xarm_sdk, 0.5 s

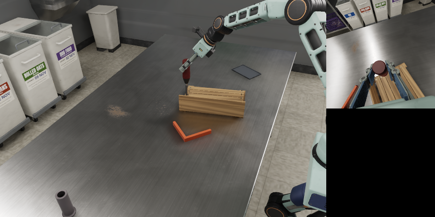R 698 -323 210, 62 1 -78, 0 -100 -1, 36. Base. Camera 194 787 859, 41 -69 -59, -88 -46 -6
arm.set_servo_cartesian([698.0, -322.5, 210.3, -179.2, -38.4, -0.5])
arm.set_gripper_position(222)
base.move(0.0, 0.0, 0.0)

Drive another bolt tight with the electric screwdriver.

arm.set_servo_cartesian([698.3, -321.8, 200.7, -179.2, -38.1, -0.4])
arm.set_gripper_position(0)
